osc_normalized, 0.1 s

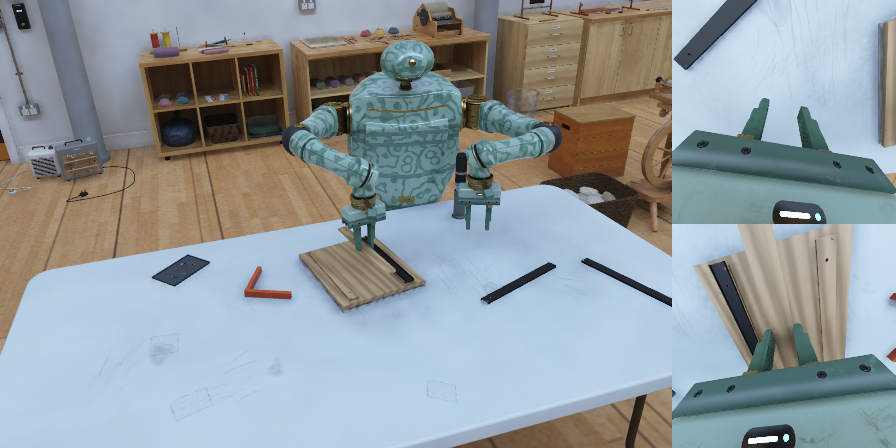R 632 -164 116, 0 0 -100, 43 -90 0, 27. L 565 159 126, 0 1 -100, -19 -98 -1, 41. Base. Camera 2011 -198 893, -89 -3 -46, 0 100 -5

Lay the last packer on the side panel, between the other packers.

[-0.021, -0.011, -0.025, 0.000, 0.000, 0.000, 0.99, 0.000, 0.000, 0.000, 0.000, 0.000, 0.000, 0.26, 0.000, 0.000, 0.000]
